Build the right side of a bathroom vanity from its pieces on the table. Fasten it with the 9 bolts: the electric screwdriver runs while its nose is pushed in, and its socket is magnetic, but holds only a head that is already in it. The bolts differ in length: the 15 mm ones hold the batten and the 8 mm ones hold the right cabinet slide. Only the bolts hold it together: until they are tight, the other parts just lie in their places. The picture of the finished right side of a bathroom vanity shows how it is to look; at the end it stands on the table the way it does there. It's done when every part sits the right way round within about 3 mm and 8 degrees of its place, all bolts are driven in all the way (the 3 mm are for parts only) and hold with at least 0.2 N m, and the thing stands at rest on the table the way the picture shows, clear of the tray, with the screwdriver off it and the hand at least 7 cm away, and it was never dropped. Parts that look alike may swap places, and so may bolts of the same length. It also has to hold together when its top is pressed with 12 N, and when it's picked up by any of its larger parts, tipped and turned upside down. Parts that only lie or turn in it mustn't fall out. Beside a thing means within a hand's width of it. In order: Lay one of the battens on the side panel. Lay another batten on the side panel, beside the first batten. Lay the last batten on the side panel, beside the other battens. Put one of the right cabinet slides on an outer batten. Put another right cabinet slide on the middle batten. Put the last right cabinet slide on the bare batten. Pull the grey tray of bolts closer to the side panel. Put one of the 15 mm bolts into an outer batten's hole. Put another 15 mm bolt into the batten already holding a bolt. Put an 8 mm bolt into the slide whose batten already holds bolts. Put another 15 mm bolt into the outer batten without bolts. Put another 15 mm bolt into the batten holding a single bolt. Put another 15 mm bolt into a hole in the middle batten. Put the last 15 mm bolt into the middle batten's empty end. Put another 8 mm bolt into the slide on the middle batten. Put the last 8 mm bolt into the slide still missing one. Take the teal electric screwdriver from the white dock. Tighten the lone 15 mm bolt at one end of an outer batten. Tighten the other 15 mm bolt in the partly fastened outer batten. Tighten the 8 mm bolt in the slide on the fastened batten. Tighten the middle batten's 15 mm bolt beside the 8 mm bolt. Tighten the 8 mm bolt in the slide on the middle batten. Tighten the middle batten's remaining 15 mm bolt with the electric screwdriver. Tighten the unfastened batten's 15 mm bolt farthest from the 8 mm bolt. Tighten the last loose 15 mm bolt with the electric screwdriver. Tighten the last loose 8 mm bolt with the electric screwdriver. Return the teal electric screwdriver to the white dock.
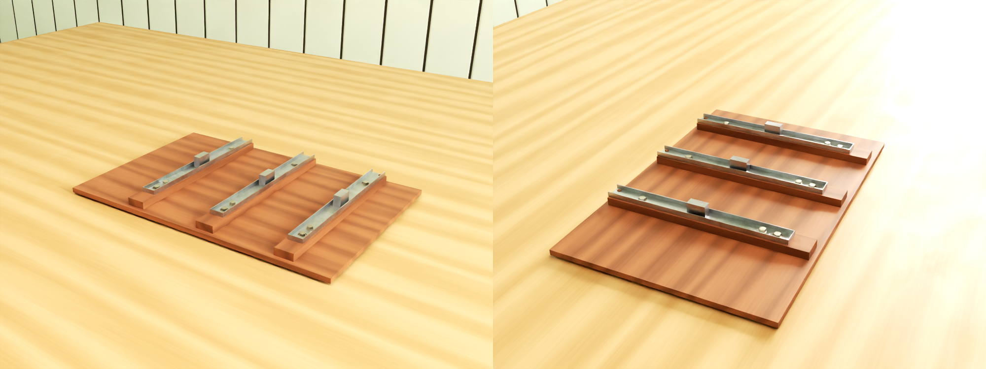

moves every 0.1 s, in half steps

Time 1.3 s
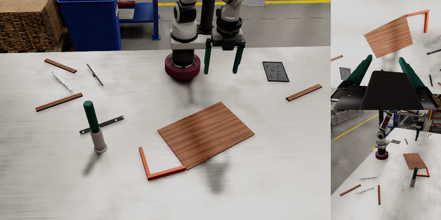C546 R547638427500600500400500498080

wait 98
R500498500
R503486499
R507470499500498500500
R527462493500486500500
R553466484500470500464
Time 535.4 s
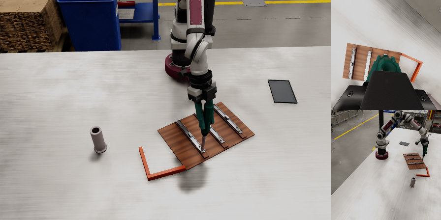C546 R537668397519595474418501443028

R500510500
hold
hold
hold
R498506499
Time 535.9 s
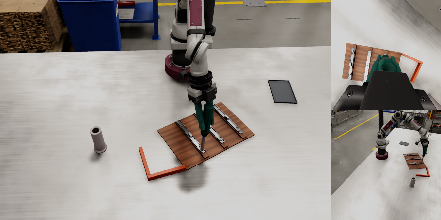C546 R536668397519595474418501443028

hold
hold
R500506500
hold
hold
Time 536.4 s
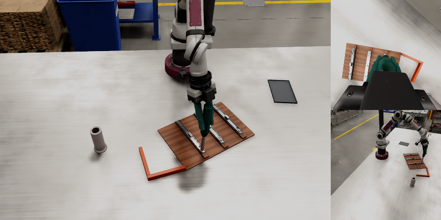C546 R536669397519595474418501443028

R500506500
hold
R501506498
hold
R500508500
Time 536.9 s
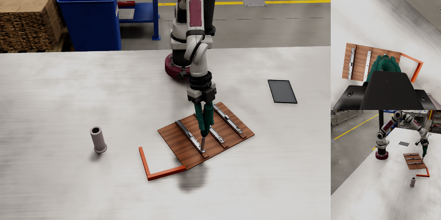C546 R536669397519595474418501443028

hold
hold
hold
hold
R500506500
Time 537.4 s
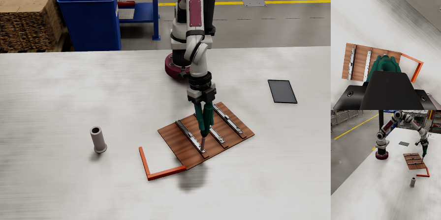C546 R536669397519595474418501443028

R500508500
hold
hold
hold
hold
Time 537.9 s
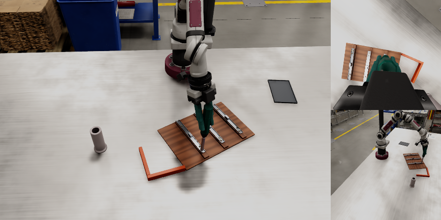C546 R536669397519595474418501443028

R500508500
hold
hold
hold
hold
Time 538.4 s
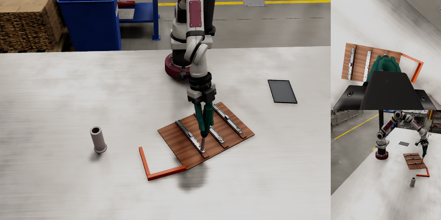C546 R536669397519594474418501443028

hold
R500508500
hold
hold
hold
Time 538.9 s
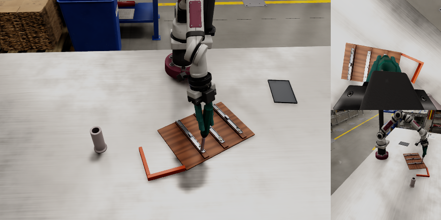C546 R536670397519595474418501443028

hold
hold
hold
R500508500
hold
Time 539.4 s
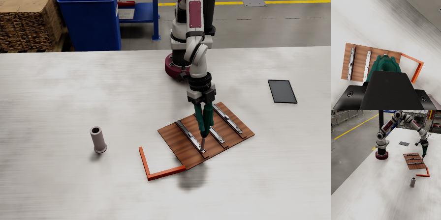C546 R536670397519594474418501443028

R501508498
hold
hold
hold
hold
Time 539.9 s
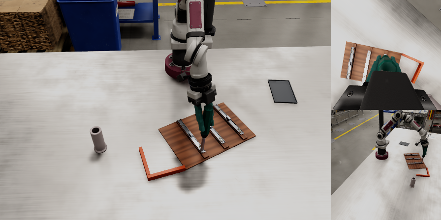C546 R537670397519595474418501443028

hold
hold
hold
hold
hold
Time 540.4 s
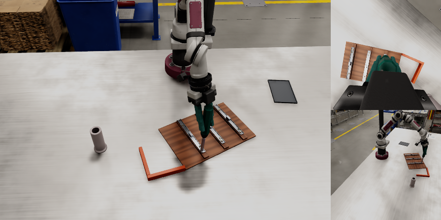C546 R537670397519595474418501443028

hold
hold
hold
hold
hold
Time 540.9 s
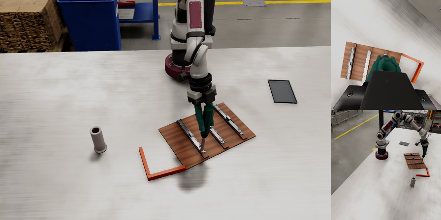C546 R537670397519595474418501443028

hold
hold
hold
R501504498499500502500
R502500495503500503500
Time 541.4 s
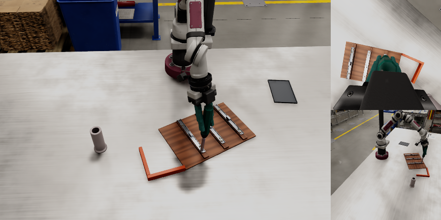C546 R537670397519595474418501443028

R504500491505500504500
R504504491506500505500
R507504490506500505500
R508504486508500506500
R508504486508500506500
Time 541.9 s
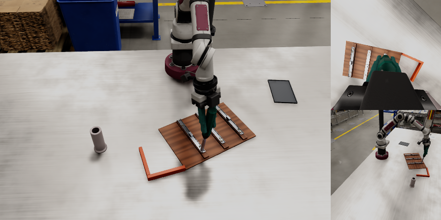C546 R538669395514597482418502443028

R507504485507500503500
R507502485507500503500
R508502486506500505500
R508502486505500504500
R507502485505500502500
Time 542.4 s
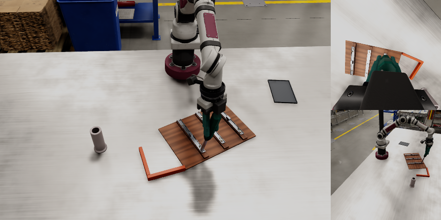C546 R539670392509599491418502443028

R505500489504500502500
R504498491
R503494493498500499500
R502488495
R497482501496500498500
